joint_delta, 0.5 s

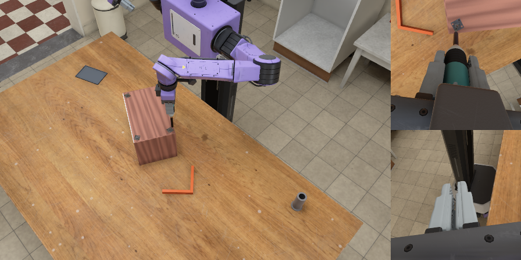R joints 61 131 86 103 15 -147 91, 85 -502 991, -35 79 -50, 91 41 0, 8. L joints 143 59 52 117 -30 -107 40, 429 251 1093, 0 0 -100, -68 -73 0, 31. Torso joints 761. Base. Camera 929 951 2122, -39 -44 -81, -74 67 0

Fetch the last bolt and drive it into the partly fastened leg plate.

R500500500500500500499501 L501500500500501499501469 B500500500
